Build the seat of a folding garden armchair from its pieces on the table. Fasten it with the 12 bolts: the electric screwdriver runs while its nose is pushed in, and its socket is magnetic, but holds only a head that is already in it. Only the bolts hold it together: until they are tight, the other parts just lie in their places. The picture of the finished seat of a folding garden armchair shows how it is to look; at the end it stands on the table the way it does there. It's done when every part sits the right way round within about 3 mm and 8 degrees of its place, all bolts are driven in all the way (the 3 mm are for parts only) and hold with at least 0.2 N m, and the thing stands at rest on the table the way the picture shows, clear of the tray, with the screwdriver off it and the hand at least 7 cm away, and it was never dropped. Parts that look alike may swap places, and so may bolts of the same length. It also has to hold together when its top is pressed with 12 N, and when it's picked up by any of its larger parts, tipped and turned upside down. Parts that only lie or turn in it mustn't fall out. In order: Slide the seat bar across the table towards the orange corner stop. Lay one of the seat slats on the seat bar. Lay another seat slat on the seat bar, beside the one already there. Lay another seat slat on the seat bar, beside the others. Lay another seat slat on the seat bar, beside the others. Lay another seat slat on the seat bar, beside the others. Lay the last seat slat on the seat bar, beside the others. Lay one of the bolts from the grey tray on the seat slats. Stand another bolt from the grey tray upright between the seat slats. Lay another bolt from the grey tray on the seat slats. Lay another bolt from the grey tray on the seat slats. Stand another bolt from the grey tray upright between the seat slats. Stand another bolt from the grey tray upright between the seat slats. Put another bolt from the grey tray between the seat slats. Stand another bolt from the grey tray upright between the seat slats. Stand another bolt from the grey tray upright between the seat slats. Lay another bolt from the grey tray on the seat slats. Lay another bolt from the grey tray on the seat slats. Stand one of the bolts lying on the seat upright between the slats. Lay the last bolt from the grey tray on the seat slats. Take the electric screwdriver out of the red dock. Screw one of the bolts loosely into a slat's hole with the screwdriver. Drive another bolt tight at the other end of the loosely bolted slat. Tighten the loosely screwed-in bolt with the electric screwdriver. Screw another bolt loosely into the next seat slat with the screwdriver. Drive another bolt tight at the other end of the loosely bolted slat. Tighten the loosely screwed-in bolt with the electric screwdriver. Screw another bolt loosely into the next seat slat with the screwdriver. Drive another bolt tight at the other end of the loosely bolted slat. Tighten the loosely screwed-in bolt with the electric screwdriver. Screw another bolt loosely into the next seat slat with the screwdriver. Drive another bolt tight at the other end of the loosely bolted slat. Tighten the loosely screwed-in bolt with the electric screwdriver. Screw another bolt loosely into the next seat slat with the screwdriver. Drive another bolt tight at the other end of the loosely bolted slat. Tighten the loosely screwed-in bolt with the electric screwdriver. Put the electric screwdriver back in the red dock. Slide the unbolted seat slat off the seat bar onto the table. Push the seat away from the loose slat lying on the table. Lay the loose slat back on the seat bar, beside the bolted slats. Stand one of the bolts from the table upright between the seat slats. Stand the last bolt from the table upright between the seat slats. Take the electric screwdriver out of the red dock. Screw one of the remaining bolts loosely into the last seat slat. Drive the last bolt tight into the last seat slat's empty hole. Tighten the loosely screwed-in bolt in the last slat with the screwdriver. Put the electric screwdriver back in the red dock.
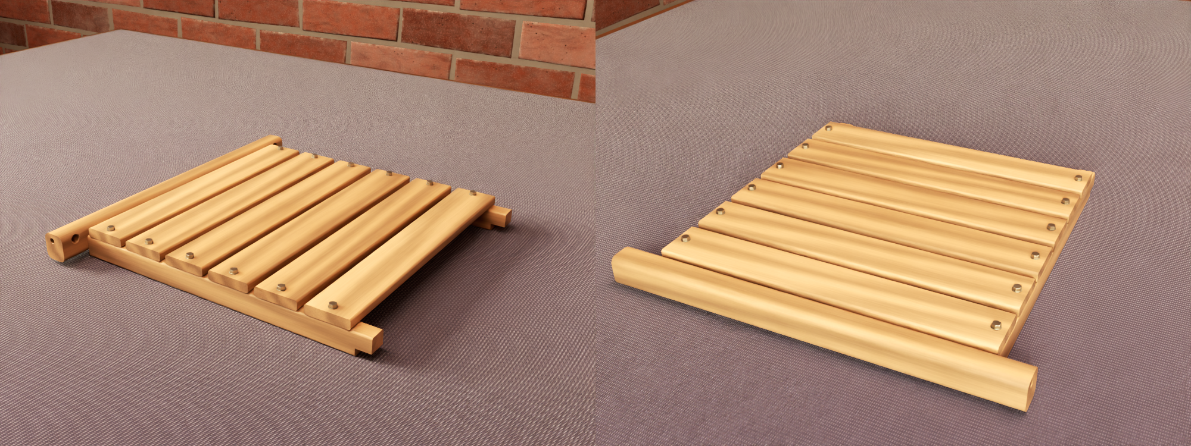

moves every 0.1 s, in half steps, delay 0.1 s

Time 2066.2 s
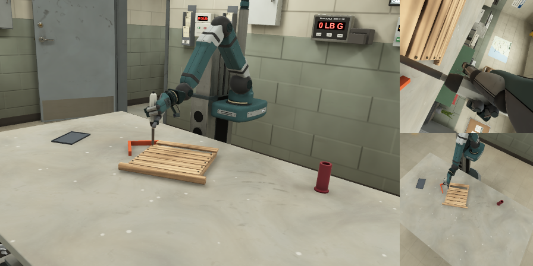C517 R452586580408534480518490402000t565596579i521532568m504534558e530500662

hold
hold
hold
hold
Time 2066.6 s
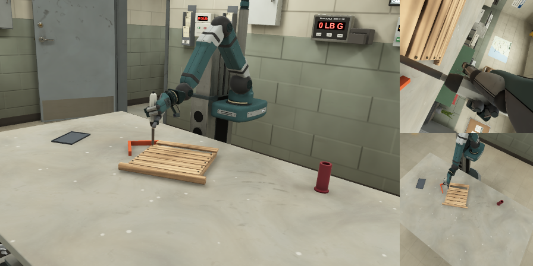C517 R452586580408534480518490402000t565596579i521532568m504534558e530500662

hold
hold
hold
hold
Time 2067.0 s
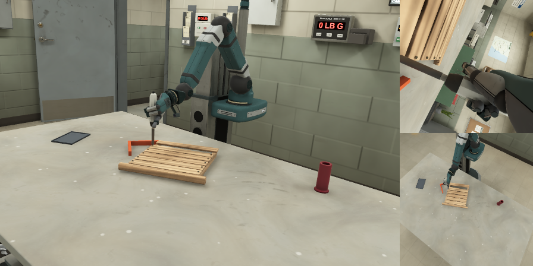C517 R452586580408534480518490402000t565596579i521532568m504534558e530500662

hold
hold
hold
hold
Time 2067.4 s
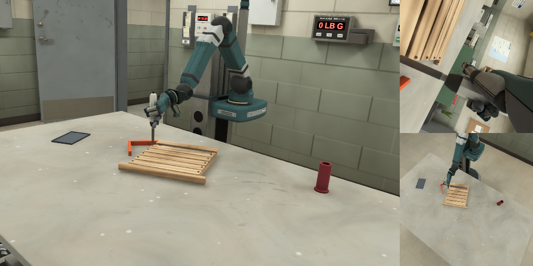C517 R452586580408534480518490402000t565596579i521532568m504534558e530500662

hold
hold
hold
hold
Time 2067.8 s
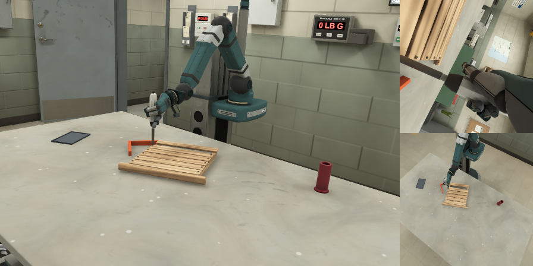C517 R452586580408534480518490402000t565596579i521532568m504534558e530500662

hold
hold
hold
hold
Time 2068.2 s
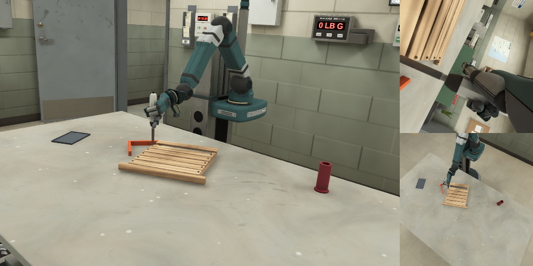C517 R452586580408534480518490402000t565596579i521532568m504534558e530500662

hold
hold
hold
hold
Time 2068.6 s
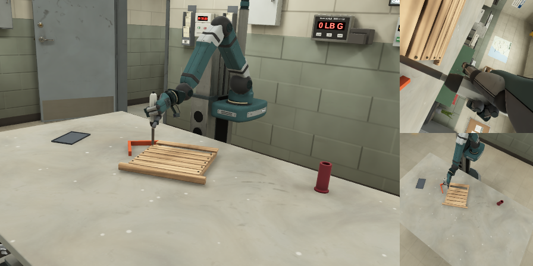C517 R452586580408534480518490402000t565596579i521532568m504534558e530500662

hold
hold
hold
hold
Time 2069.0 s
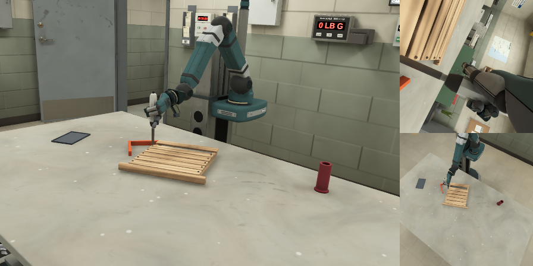C517 R452586580408534480518490402000t565596579i521532568m504534558e530500662

hold
hold
hold
hold
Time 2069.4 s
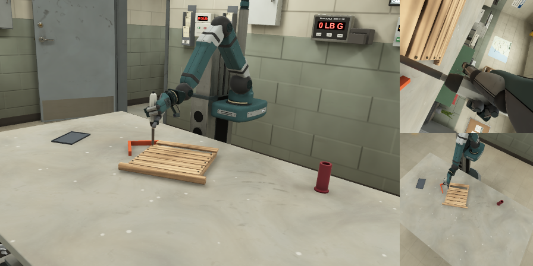C517 R452586580408534480518490402000t565596579i521532568m504534558e530500662

hold
hold
hold
hold
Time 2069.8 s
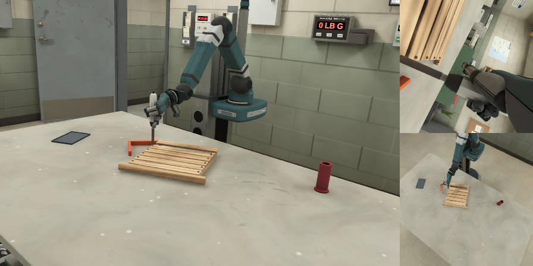C517 R452586580408534480518490402000t565596579i521532568m504534558e530500662

hold
hold
hold
hold
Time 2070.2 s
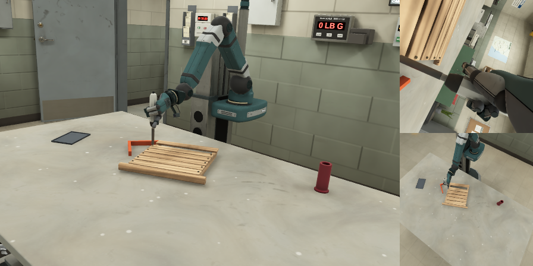C517 R452586580408534480518490402000t565596579i521532568m504534558e530500662

hold
hold
hold
hold
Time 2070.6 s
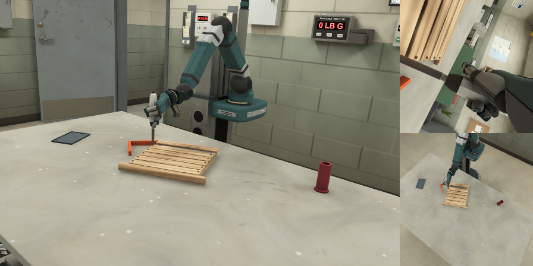C517 R452586580408534480518490402000t565596579i521532568m504534558e530500662

hold
hold
hold
hold
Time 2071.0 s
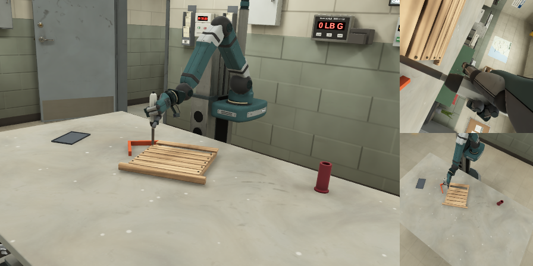C517 R452586580408534480518490402000t565596579i521532568m504534558e530500662

hold
hold
hold
hold
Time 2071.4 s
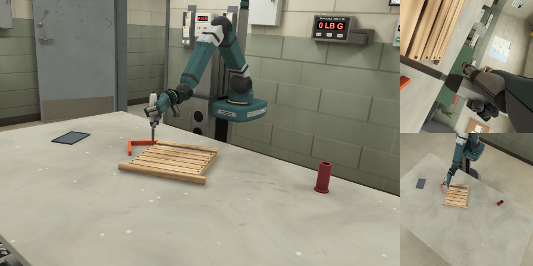C517 R452586580408534480518490402000t565596579i521532568m504534558e530500662

hold
hold
hold
hold
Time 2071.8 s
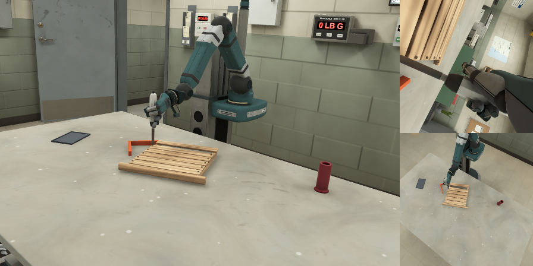C517 R452586580408534480518490402000t565596579i521532568m504534558e530500662

hold
hold
hold
hold
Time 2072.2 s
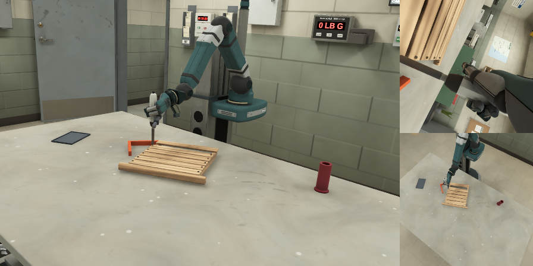C517 R452586580408534480518490402000t565596579i521532568m504534558e530500662

hold
hold
hold
hold
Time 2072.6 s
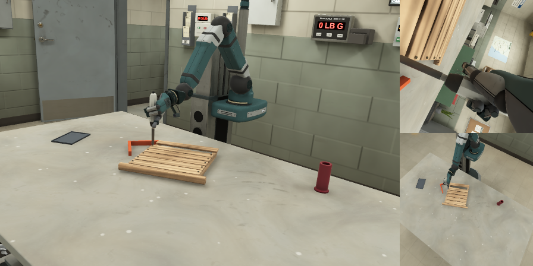C517 R452586580408534480518490402000t565596579i521532568m504534558e530500662

hold
hold
hold
hold
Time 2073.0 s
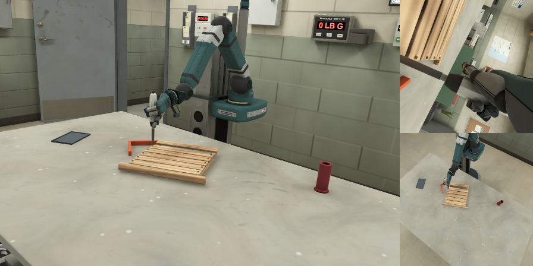C517 R452586580408534480518490402000t565596579i521532568m504534558e530500662

hold
hold
hold
hold
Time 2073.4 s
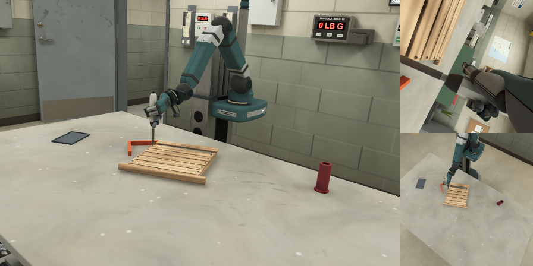C517 R452586580408534480518490402000t565596579i521532568m504534558e530500662

hold
hold
hold
hold
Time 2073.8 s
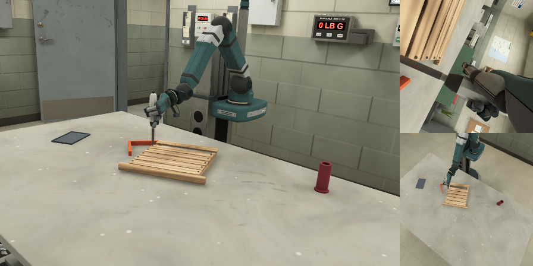C517 R452586580408534480518490402000t565596579i521532568m504534558e530500662

hold
hold
hold
hold
